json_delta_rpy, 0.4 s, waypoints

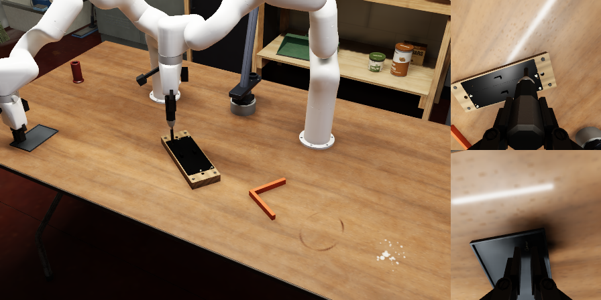R 588 -592 39, 0 0 -100, -16 -99 0, 12. L 363 -84 200, 3 -5 -100, -81 -59 0, 30. Camera 1548 773 1049, -71 -39 -58, -48 88 0

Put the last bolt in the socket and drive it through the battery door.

{"right": {"position": {"x": 0.5, "y": -0.9, "z": -8.9}}, "left": {"position": {"x": -0.6, "y": 0.8, "z": -3.9}, "rotation": {"roll": 0.0, "pitch": -0.1, "yaw": 0.0}, "grip": 0.00}}
